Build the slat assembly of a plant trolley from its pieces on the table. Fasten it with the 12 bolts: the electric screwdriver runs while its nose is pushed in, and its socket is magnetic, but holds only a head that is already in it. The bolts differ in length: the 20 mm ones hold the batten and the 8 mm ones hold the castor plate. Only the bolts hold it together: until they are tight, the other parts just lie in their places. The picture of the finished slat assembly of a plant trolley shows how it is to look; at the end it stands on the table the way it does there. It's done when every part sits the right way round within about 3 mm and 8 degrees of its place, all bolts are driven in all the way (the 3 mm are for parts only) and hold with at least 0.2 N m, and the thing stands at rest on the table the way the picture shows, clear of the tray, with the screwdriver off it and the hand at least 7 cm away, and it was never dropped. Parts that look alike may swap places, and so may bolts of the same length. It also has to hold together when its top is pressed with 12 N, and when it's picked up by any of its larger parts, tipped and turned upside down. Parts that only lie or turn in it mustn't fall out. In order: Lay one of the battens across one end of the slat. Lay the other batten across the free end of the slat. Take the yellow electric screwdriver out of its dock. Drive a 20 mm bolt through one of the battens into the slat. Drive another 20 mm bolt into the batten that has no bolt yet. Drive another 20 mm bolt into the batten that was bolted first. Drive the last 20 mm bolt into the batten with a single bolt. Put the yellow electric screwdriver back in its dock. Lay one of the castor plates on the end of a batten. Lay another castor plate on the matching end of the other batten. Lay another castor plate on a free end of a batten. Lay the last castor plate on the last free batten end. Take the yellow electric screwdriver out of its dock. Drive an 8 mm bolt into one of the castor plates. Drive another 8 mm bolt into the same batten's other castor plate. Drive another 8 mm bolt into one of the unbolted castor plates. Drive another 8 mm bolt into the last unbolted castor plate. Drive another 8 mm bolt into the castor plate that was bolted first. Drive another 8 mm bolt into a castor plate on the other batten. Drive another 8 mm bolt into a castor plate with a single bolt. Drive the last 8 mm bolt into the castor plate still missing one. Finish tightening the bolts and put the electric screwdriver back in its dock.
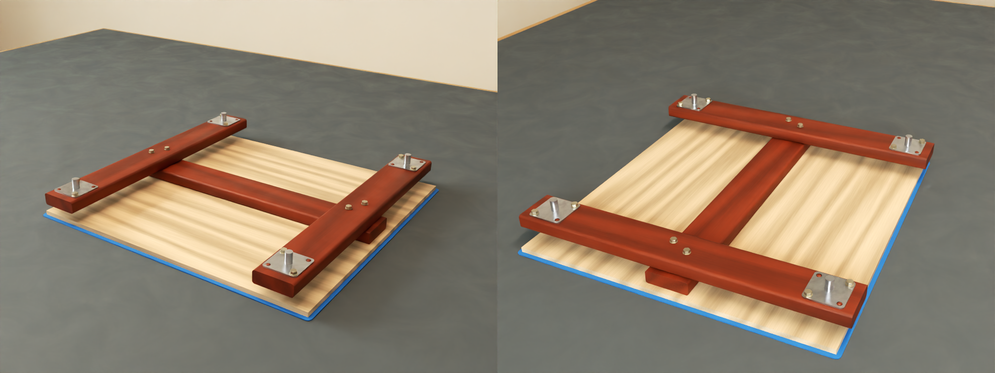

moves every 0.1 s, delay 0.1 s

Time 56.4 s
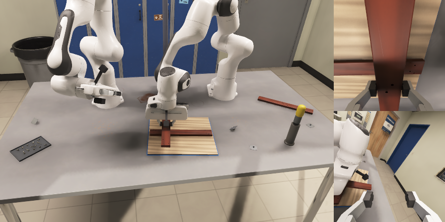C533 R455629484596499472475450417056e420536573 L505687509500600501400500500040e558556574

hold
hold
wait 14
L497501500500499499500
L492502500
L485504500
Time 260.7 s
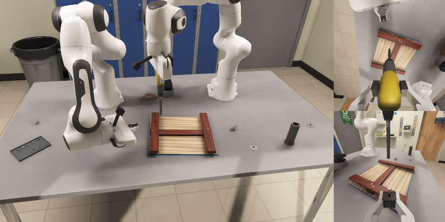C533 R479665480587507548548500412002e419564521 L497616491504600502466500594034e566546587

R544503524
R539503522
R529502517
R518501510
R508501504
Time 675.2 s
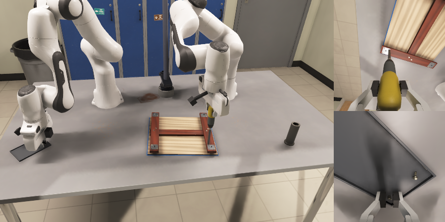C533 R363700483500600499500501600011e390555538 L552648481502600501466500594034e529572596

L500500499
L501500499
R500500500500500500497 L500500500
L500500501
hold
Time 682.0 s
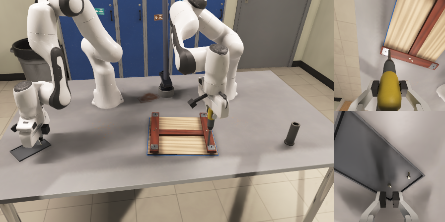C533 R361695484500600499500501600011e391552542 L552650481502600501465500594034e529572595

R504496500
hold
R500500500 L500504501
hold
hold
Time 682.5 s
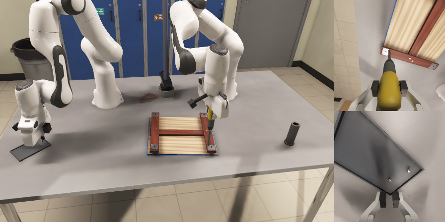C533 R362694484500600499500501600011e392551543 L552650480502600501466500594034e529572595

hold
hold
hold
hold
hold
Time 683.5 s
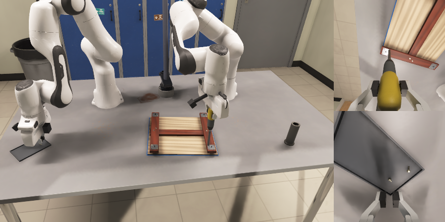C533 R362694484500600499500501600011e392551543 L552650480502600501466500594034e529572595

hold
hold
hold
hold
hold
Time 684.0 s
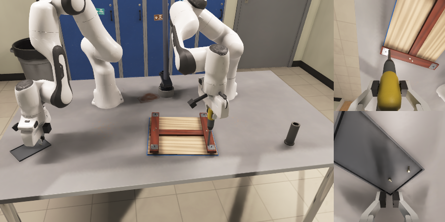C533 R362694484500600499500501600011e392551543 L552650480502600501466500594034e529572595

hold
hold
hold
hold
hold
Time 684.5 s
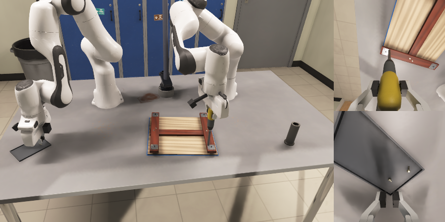C533 R362694484500600499500501600011e392551543 L552650480502600501466500594034e529572595

hold
hold
hold
hold
hold
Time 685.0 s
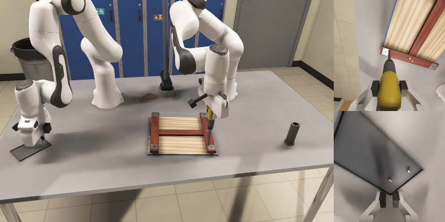C533 R362694484500600499500501600011e392551543 L552650480502600501466500594034e529572595

hold
hold
hold
hold
hold
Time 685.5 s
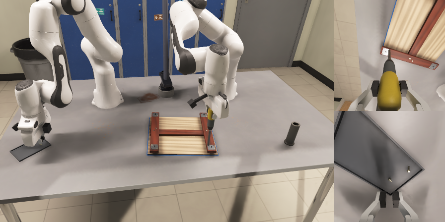C533 R362694484500600499500501600011e392551543 L552650480502600501466500594034e529572595

hold
hold
hold
hold
hold
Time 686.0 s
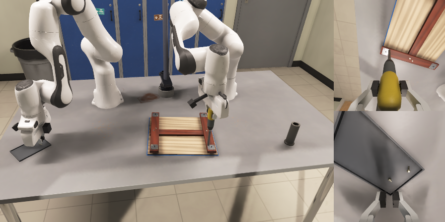C533 R362694484500600499500501600011e392551543 L552650480502600501466500594034e529572595

hold
hold
hold
hold
hold
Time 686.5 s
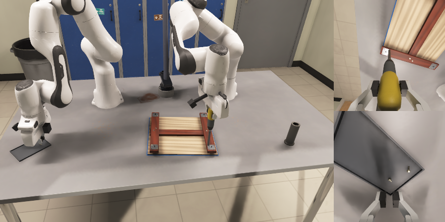C533 R362694484500600499500501600011e392551543 L552650480502600501466500594034e529572595

hold
hold
hold
hold
hold
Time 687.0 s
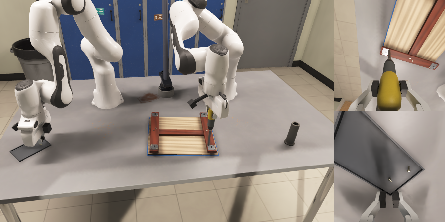C533 R362694484500600499500501600011e392551543 L552650480502600501466500594034e529572595

hold
hold
hold
hold
hold
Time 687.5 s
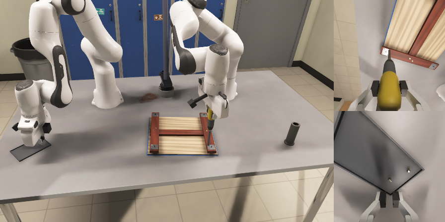C533 R362694484500600499500501600011e392551543 L552650480502600501466500594034e529572595

hold
hold
hold
hold
hold
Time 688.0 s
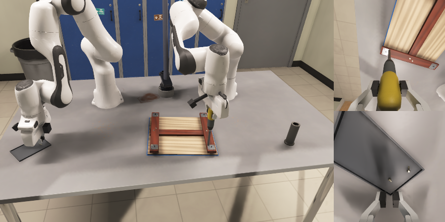C533 R362694484500600499500501600011e392551543 L552650480502600501466500594034e529572595

hold
hold
hold
hold
hold
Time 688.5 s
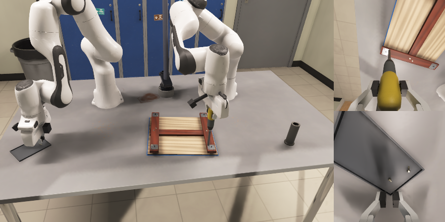C533 R362694484500600499500501600011e392551543 L552650480502600501466500594034e529572595

hold
hold
hold
hold
hold
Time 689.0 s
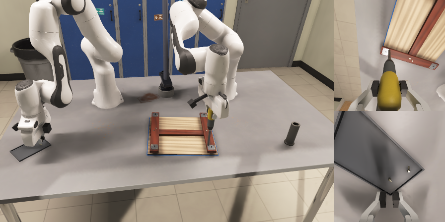C533 R362694484500600499500501600011e392551543 L552650480502600501466500594034e529572595

hold
hold
hold
hold
hold
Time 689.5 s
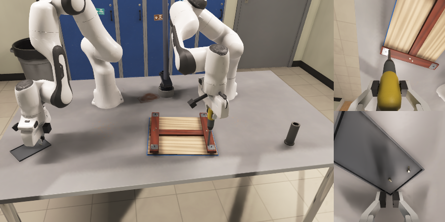C533 R362694484500600499500501600011e392551543 L552650480502600501466500594034e529572595

hold
hold
hold
hold
hold
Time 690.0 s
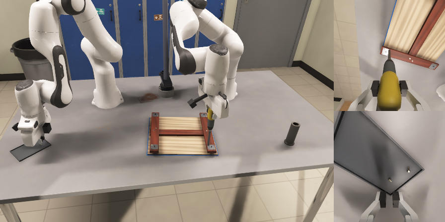C533 R362694484500600499500501600011e392551543 L552650480502600501466500594034e529572595

hold
hold
hold
hold
hold
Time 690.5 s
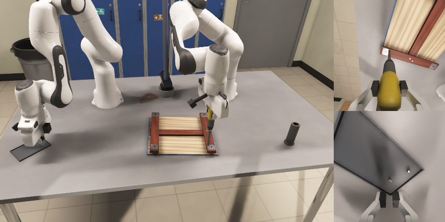C533 R362694484500600499500501600011e392551543 L552650480502600501466500594034e529572595

hold
hold
hold
hold
hold
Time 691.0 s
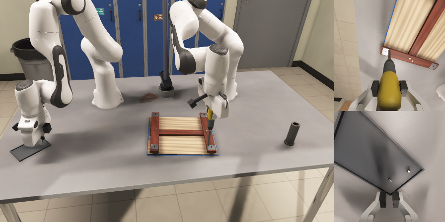C533 R362694484500600499500501600011e392551543 L552650480502600501466500594034e529572595

hold
hold
hold
hold
hold
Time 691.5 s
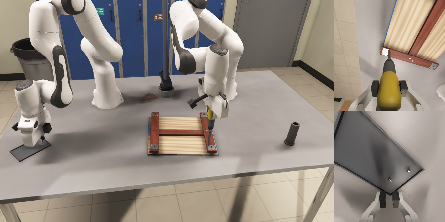C533 R362694484500600499500501600011e392551543 L552650480502600501466500594034e529572595

R500500500500500500503
R500500501500497500500 L500503500
R500500501500492500500 L500500499e498504499
R500499502500484500496 L500498499
R499499503500477500500 L500498500
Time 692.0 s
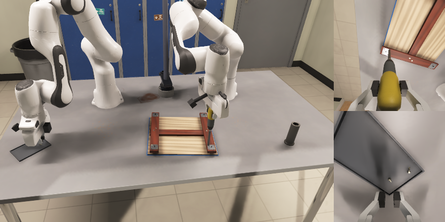C533 R362694484500600500487500599014e391551543 L552649480502600502466499594034e529573595

R499500503500478500500 L500497500
R499501502500483500500 L500495500
R500500502500490500500 L499492500
L497489500
L489484503
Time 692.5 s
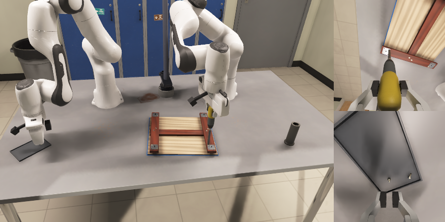C533 R362693485500600499461500592010e389551545 L552647480502600501466500594034e530572596

L481478506
L470475509e499497516
L464474510
L459473512
L459472512e501497515
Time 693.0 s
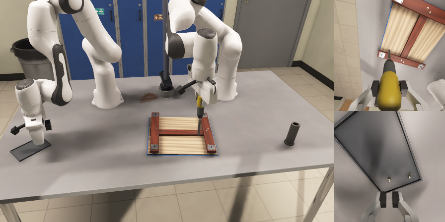C533 R362694485500600500462500592010e389551545 L538636484502600501466500594034e530570602

L459472512
L460472512
L460472512500500501500e501498509
L459473513
L461477510
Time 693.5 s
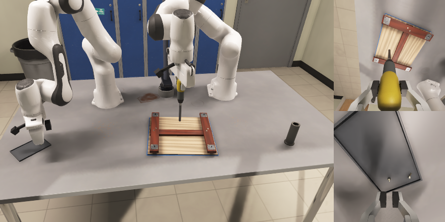C533 R362694485500600500462500593010e389551545 L517621490502600501465500594034e530568609

L464481507
L470489501
L475497497e496505491
L482501496
L488502497
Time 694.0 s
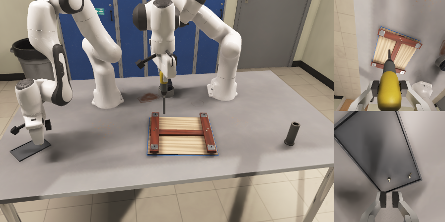C533 R362693485500600500462500593010e389551545 L500615492502600501466500594034e530569608

L494501498
L498500499
hold
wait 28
R500501500
R500504500500501500500
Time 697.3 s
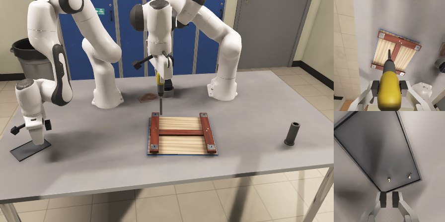C533 R362694485500600499462500593010e389551545 L498615491502600501466500594034e529570606

R500508500500502500500
R500510499500502500500
R500509499
R500507500
R500505501
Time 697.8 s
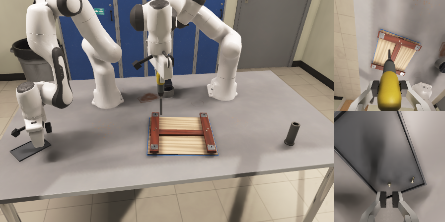C533 R362698485500600500464500593010e388554542 L498615491502600501466500594034e529570606

R500505500
R500504500
R500503500
hold
R500501500
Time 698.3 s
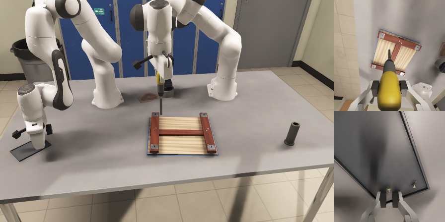C533 R361700485500600500464500593010e387555540 L498615491502600501466500594034e529570606

R500501500
hold
hold
R500500499500500500490
hold
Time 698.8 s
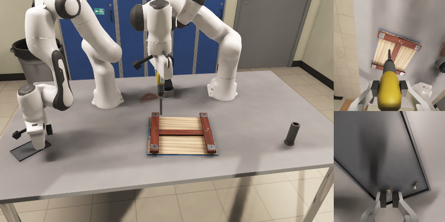C533 R361700485500600500464500593010e387555540 L498615491502600501466500594034e529570606

hold
hold
hold
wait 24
R500499500
R500496500
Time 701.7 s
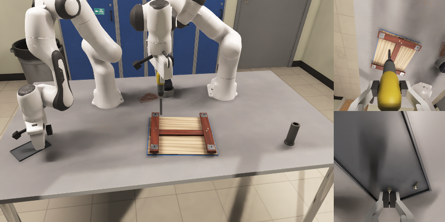C533 R361700485500600500464500593002e387555540 L498615491502600501466500594034e529570606

R501491500501501500500
R506484500501504499500
R514480500503509496500
R526481501506518493500
R538484500509526490500
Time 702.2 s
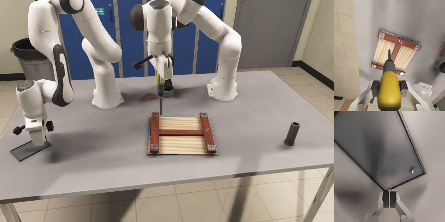C533 R367692485505600504478498598002e392550545 L498615491502600501466500594034e529570606

R548487500512532489500
R553489500514534488500
R555489501516534489500
R555489500518534490500
R555488499521534491500
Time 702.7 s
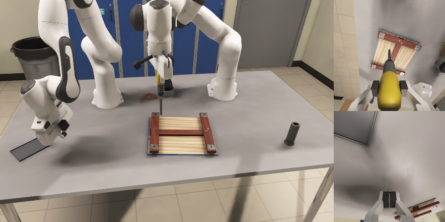C533 R394686486530594518536471589002e400546547 L498615491502600501466500594034e529570606

R555488499522533491500
R554488499524531492500
R553488499526530493500
R554488499528529495500
R554488498529528496500
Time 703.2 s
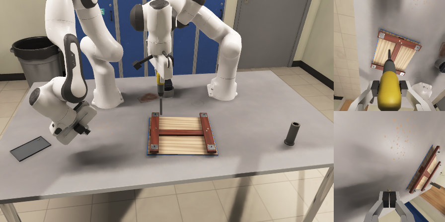C533 R423680485555577532569436534002e404547544 L498615491502600501466500594034e529570606

R554488499530526496500
R553487500531524497500
R553487500533522498500
R553488499535521499500e500511484
R554489499536519499500
